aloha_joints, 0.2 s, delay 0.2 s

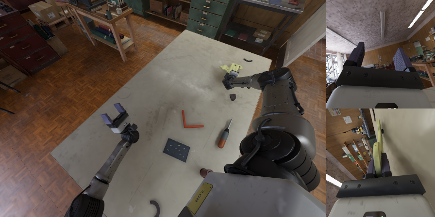R joints 28 80 -85 57 0 -48 55, 277 -912 79, 18 -94 -29, -6 28 -96, 9. L joints 44 10 -80 80 -101 -78 81, 545 -39 265, 62 -8 78, 35 -86 -37, 75. Torso joints 361. Base. Head -45 62. Camera 206 -46 731, 33 -33 -88, -71 -71 0
[0.762, 0.169, -1.393, 1.398, -1.764, -1.363, 1.416, 0.79, 0.496, 1.389, -1.488, 1.003, -0.007, -0.844, 0.962, 0.10, 0.361, 0.000, 0.000, 0.000, -0.785, 1.082]

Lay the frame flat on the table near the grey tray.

[0.762, 0.169, -1.393, 1.398, -1.763, -1.363, 1.416, 0.79, 0.470, 1.463, -1.485, 1.243, 0.000, -0.996, 0.982, 0.01, 0.361, 0.000, 0.000, 0.000, -0.784, 1.082]
